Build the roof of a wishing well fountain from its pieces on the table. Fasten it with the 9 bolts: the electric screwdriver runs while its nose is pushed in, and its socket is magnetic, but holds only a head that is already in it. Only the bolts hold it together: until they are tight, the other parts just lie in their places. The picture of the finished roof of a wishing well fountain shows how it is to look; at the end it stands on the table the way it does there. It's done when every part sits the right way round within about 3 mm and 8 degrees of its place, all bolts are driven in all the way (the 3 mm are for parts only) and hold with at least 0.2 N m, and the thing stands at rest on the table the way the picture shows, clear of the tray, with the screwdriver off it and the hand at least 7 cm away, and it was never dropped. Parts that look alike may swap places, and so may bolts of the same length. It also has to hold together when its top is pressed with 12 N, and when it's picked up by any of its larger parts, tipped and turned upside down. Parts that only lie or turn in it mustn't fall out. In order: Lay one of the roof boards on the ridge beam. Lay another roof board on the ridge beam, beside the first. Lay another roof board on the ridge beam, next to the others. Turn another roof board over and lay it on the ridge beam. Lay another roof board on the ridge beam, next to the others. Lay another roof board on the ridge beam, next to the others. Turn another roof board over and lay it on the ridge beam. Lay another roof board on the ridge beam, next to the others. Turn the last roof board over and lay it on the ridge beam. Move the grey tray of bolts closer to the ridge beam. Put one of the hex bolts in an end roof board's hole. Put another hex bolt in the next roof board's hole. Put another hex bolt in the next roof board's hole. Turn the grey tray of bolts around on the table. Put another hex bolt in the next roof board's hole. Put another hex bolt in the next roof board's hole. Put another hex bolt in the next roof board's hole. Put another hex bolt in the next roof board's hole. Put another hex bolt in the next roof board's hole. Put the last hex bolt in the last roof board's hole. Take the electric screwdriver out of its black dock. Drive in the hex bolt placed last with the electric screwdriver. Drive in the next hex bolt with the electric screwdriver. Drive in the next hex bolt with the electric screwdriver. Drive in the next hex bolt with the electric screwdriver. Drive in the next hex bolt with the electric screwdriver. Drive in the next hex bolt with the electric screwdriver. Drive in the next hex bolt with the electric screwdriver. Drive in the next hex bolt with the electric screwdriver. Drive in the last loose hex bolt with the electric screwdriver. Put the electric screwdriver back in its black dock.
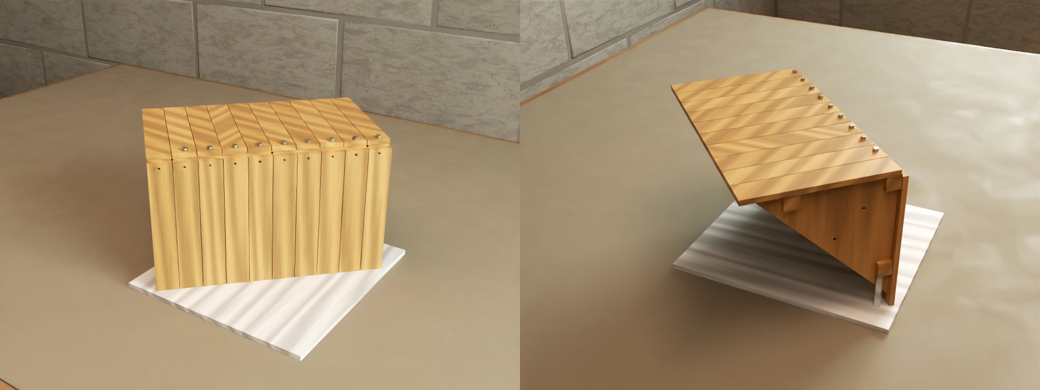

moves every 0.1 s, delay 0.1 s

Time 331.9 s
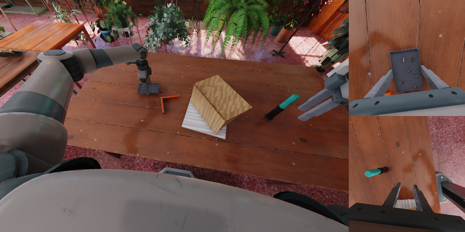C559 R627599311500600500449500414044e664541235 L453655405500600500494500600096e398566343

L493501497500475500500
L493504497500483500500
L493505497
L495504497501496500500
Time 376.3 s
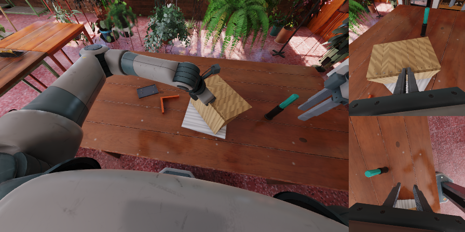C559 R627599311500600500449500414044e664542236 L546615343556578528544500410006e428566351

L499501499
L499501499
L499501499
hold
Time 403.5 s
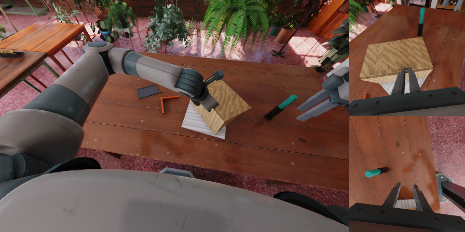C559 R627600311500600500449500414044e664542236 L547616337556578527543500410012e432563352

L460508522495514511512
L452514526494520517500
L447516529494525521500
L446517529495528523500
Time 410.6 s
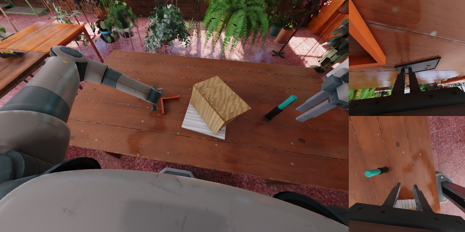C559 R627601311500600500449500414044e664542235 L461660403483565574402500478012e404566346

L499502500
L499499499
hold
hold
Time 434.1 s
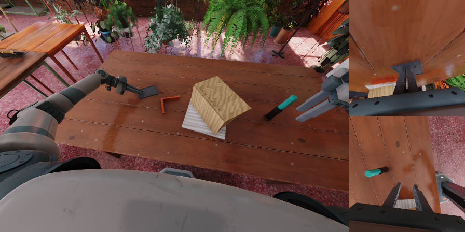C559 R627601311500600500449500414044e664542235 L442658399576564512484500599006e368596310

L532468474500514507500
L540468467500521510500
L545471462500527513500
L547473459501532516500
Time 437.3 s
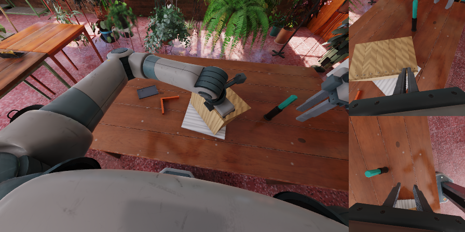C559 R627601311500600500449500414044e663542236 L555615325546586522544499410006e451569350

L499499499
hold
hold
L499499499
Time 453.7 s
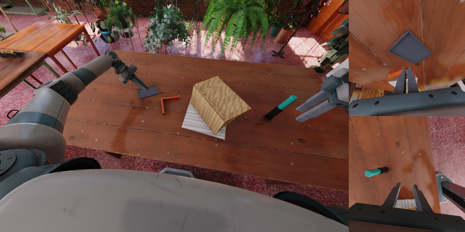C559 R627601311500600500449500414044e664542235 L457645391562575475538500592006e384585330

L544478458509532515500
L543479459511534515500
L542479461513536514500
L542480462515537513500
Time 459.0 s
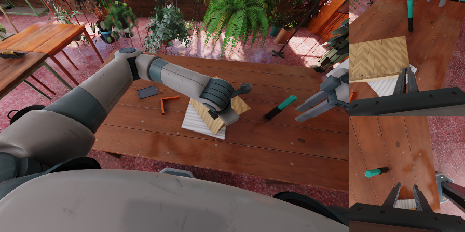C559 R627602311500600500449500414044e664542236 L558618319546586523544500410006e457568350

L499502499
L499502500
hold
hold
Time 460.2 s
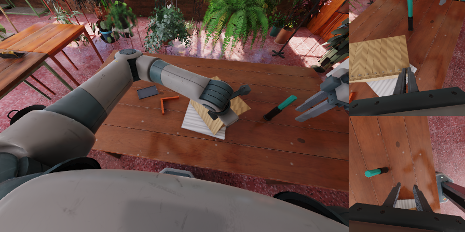C559 R627602311500600500449500414044e664542236 L558619319546586523544500410006e457569350

hold
hold
hold
hold
hold
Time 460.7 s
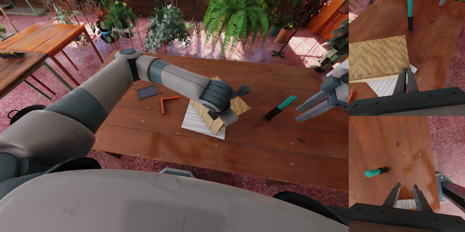C559 R627602311500600500449500414044e664542236 L558619319546586523544500410006e457569350

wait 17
L499499499500500500515
L499499499500500500506
hold
hold
hold
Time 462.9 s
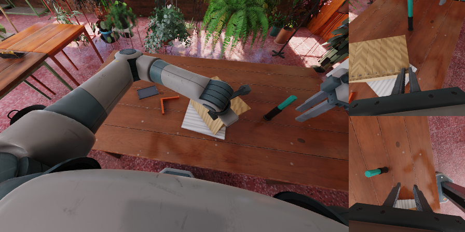C559 R627602311500600500449500414044e664542236 L558619319546586523544500410012e457569350

L498497499
L497495499
L496491498
R501499502500501500512 L493487498
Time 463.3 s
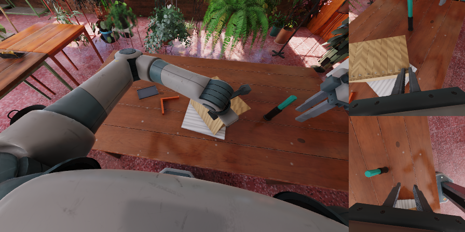C559 R627602311500600500449500414044e664542236 L558619319546586523544500410012e457569350

R507499509500502500500 L488483500
R515500519500505500500 L478481503500497501500
R523501530500509500500 L463481508499492502500
R529502538500514500500 L450483510497486505500
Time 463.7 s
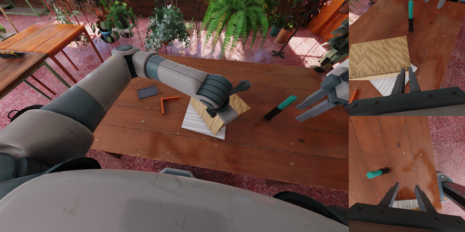C559 R629602314500600500447500415056e663542237 L554614319545586523545500411012e455565351

R534503544501518499500 L440486512495480506500e469483505
R535504546501519499500e493497533 L435488512494475508500
R535506544501519499500 L432490512492471509500
R532505540501517499500 L430491512491468509500e463472501
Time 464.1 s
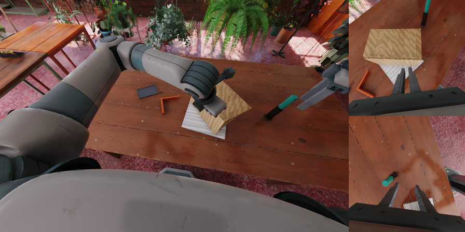C559 R640602328499600499432499427056e662541246 L536608323535590527562499422012e444558352

R528507534501513499500e492498529 L429493511489466508500e457472500
R522508528501509499500 L429493511488465508500
R515510520501506499500 L430495510487464507500e447474494
R509508513 L431494510487464506500e441475490
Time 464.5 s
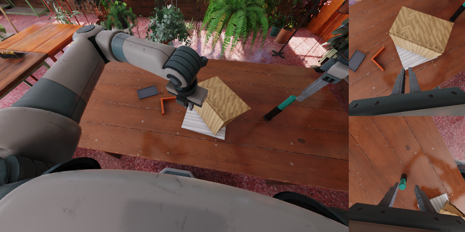C559 R651606341499600499421499439056e660540256 L513606328516595526587499451012e430551353

R504505506e498501507 L431495509487464504500
L432496507487466502500
L433496507487468501500
R499500499 L434498507488471500500
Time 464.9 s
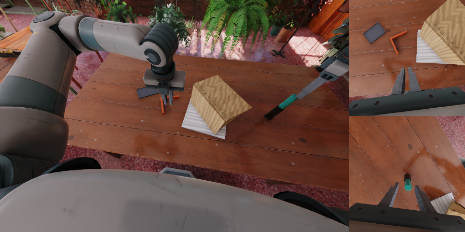C559 R653607344500600500419500441056e659540259 L490604331502599514600499491012e408544348

L435497509490475499500
L435496510493480499500
L435496511496488500500
L435497511498494500500
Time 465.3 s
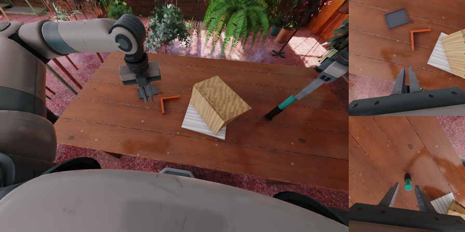C559 R654608344500600500419500441056e659541259 L468603335501600502597499523012e383546337

L435497511
L435496511
L436496511
L436496511e460499453
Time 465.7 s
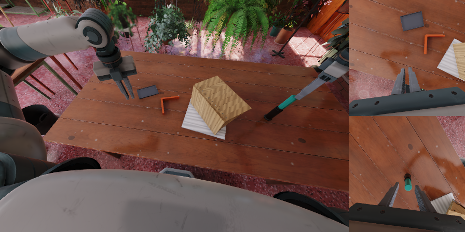C559 R654608344500600500419500441056e659541259 L443602340501600500596499528012e359547317

Re499500503 L436497512
L436497512e469498455
L439499511
L444498510
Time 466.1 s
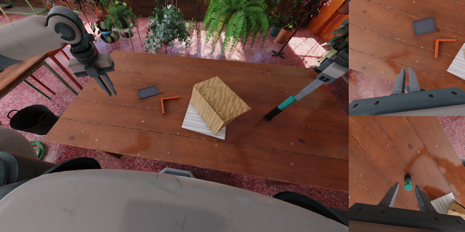C559 R654609344500600500419500441056e659541259 L424602344501600500596499528012e350548305

L451499509
L459498507
L468498506
L477499504
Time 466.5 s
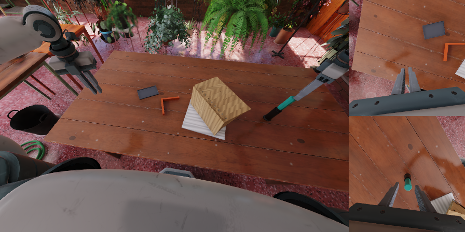C559 R654610344500600500419500441056e659541259 L406603348501600500596499528012e342549291

hold
hold
L499499499
hold
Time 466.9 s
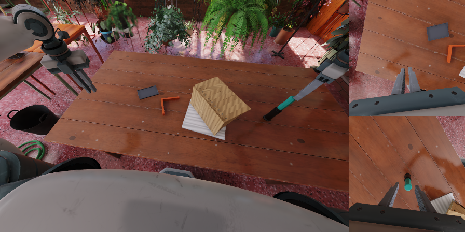C559 R654610344500600500419500441056e659541259 L401603349501600500596499528012e341549290

hold
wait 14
R498501499500500500490
R493508500500499500500
R491518501500497500500
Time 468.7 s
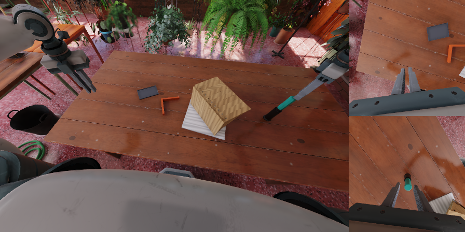C559 R653610345500600500419500441046e659542259 L401603349501600500596499528012e341549290

R493531501500494500500
R497540500500492500500
R499545499500491500500
R500544499501491500500
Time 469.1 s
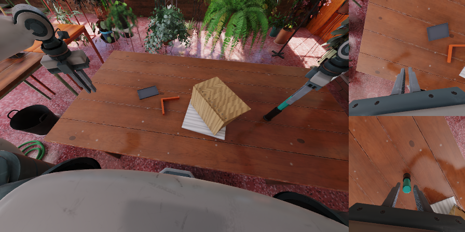C559 R652623345500600500424500435046e659546261 L401603349501600500596499528012e341549290

R500538499501493500500
R500531499501495500500
R500523499500496500500
R500516499
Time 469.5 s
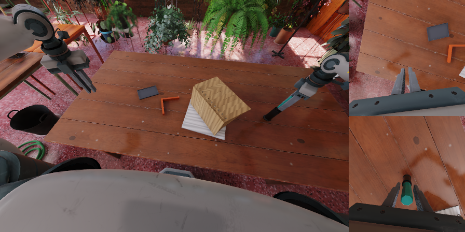C559 R651634345500600500429500430046e659549261 L401603349501600500596499528012e341549290

R500508499
hold
R499500499
R499499499501500500460
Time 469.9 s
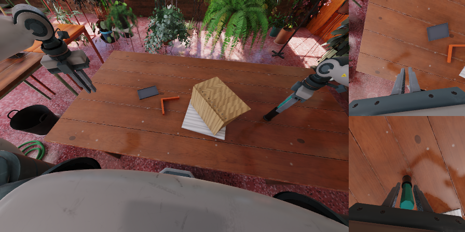C559 R652637345500600500430500428046e659551262 L401603349501600500596499528012e341549289

R500499499501500500460
R500499499500500500463
R500499499500500500500
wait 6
R500498499
R500491499
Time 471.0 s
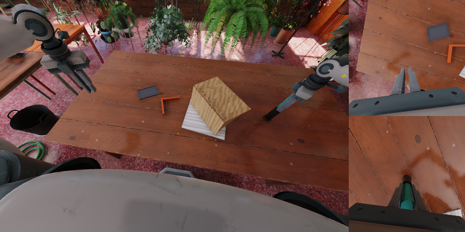C559 R652637345500600500430501428028e659551262 L401603349501600500596499528012e341549290

R500481499e500491501
R499466499
R499454499
R499448499
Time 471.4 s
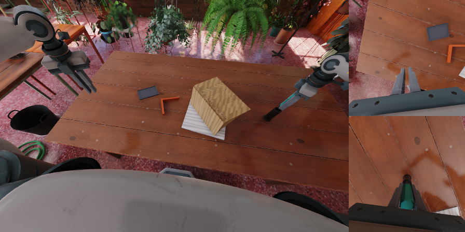C559 R651629345500600501430501428028e659548260 L401603349501600500596499528012e341549289

R499448500
R499454500
R499461499
R500474498
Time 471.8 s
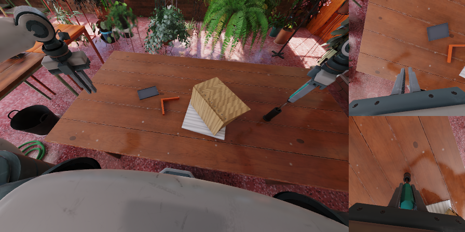C559 R651615345500600501430501428028e659545260 L401603349501600500596499528012e341549289

R500485498
R500494499
hold
hold
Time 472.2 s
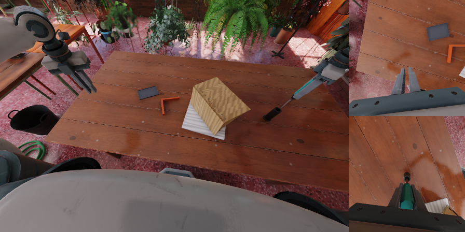C559 R651610345500600500430501428028e659543260 L401603349501600500596499528012e341549289

hold
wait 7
R496495498 L504501499500500500488
R490488496500499500500 L513504499501502500500
R480482493500496500500 L526509498502505501500
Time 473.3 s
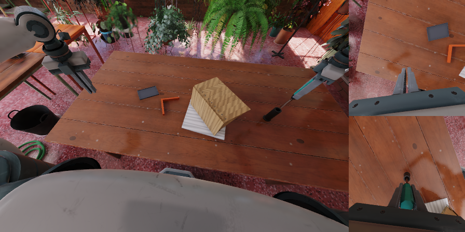C559 R650609345500600500430501428028e659542260 L403604349501600500596499527000e342549290

R467480489500493500500e499490499 L539513497503508501500
R455480485500490500500 L549517497504510501500
R447480482500487500500 L555519497505513501500
R443480481499484500500 L558520497505515500500e525508541
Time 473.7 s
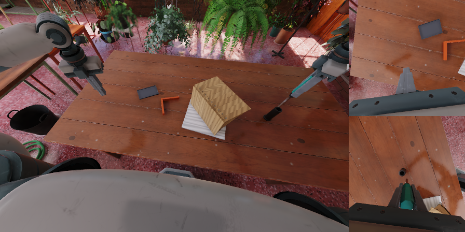C559 R637601341501600501438501421028e659538258 L418608349499600505599500516000e347551300

R441481480499483501500 L559521497506517500500
R440482480499481501500 L560521498507518500500
R440481481499480501500e494488514 L560521498507519499500
R440482481500479501500 L561521498508520499500
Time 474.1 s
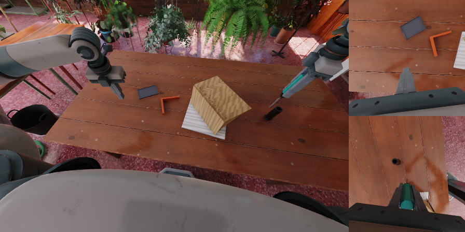C559 R617595335501600501457501410028e658535261 L438615348500599512600500495000e357554315

R441482481500479501500 L560521497508521498500
R440483481499479501500 L560521497508522498500
R440481481499480501500 L561520497508523497500
R439482481499480500500e483482530 L562521497508523497500
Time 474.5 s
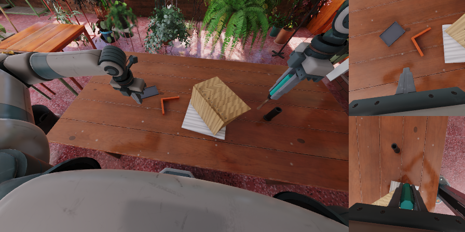C559 R597590329500600501480501402028e655532268 L459623347506598521595500470000e371561327

R439482481500481500500 L562522496508523496500
R440485481500483500500 L561522496508522495500
R442487481500485501500 L561523496508522495500
R448493483499488501500 L561523497507522494500
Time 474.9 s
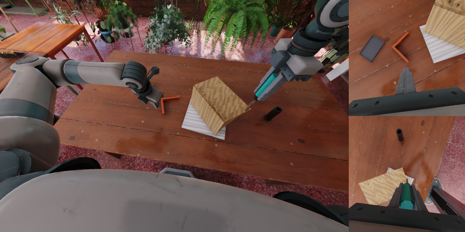C559 R577585323501600501501501400028e648525278 L481631346517595526584500446000e385570336

R456501486499491501500e479491529 L562524496507521494500e538524515
R467509490499493501500 L562523497506521494500
R479514493 L561523497506520494500
R489513496 L560523497505519494500
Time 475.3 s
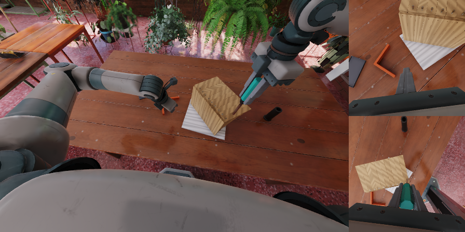C559 R565587320501600500509500400028e643523285 L500639345528592527570500429000e396576340

L560525496505517494500
R498502499 L558526496504516495500e538522505
L554526496504514495500
L547525497503511496500
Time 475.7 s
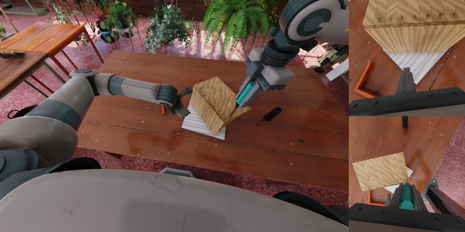C559 R563590320500600500510500401028e641525288 L522649343540588524552500415000e412586342

L539524497502508496500
L529521498501506497500
L519519498
L511514499
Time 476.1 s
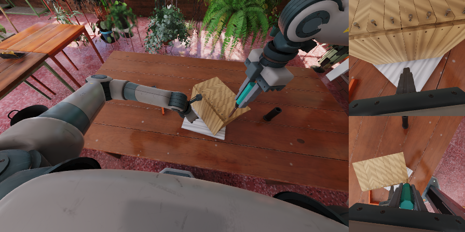C559 R563591319500600500510500401028e641525288 L534657342545587522545499411000e421592342

hold
hold
hold
hold
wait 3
